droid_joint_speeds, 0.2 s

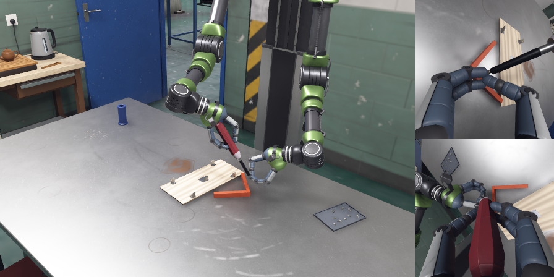R joints -24 33 50 69 -104 68, 499 150 204, -27 46 -85, 65 -56 -51, 19, tips 0 -18 145, 12 18 146, -12 18 146. L joints 33 -4 69 75 -97 28, 455 219 66, 57 -49 -66, -14 -85 51, 0, tips 0 4 129, 12 -5 131, -12 -4 131. Torso joints 753. Base. Camera 1447 882 836, -67 -59 -46, -67 75 2

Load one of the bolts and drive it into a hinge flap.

[0.00, 0.00, 0.00, 0.00, 0.00, 0.00, 0.96, 0.000, 0.000, 0.000, 0.000, 0.000, 0.000, 0.000, 0.000, 0.000, 0.00, 0.00, 0.00, 0.00, 0.00, 0.00, 1.00, 0.000, -0.005, -0.008, 0.000, 0.006, -0.004, 0.000, 0.009, -0.008, 0.000, 0.000, 0.000, 0.00]
